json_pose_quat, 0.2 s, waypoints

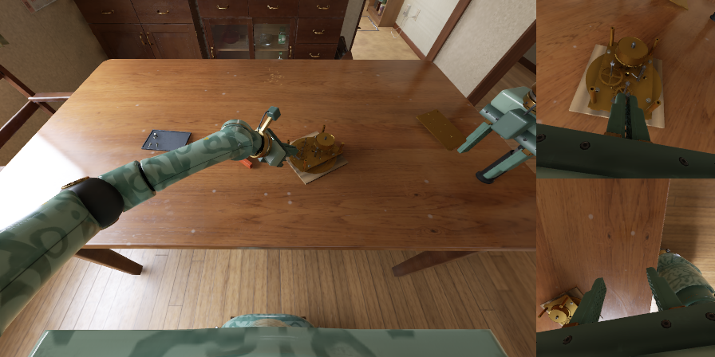R 431 -418 221, 0 1 -100, -97 -25 0, 56. L 590 -73 75, 40 -70 -59, -87 -49 0, 4. Base. Head 0 55. Camera 166 0 535, 57 0 -82, 0 -100 0
{"right": {"position": [0.431, -0.418, 0.221], "rotation": [0.002, -0.790, 0.613, 0.002], "gripper": 0.056}, "left": {"position": [0.590, -0.073, 0.075], "rotation": [0.226, 0.770, -0.451, 0.390], "gripper": 0.004}, "base": [0.000, 0.000, 0.000], "head": [-0.001, 0.960]}

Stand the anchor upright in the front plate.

{"left": {"position": [0.590, -0.073, 0.073], "rotation": [0.225, 0.770, -0.451, 0.390], "gripper": 0.000}}
